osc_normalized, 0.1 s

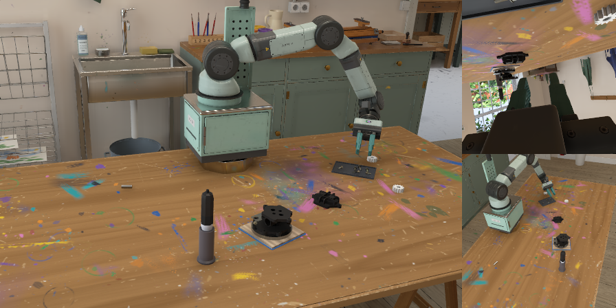R 260 405 108, 68 -52 -52, 60 80 0, 30. Camera 1626 -619 775, -86 34 -39, 35 94 4

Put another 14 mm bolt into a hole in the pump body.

[-0.072, 0.088, -0.066, -0.011, -0.014, 0.062, 0.37]
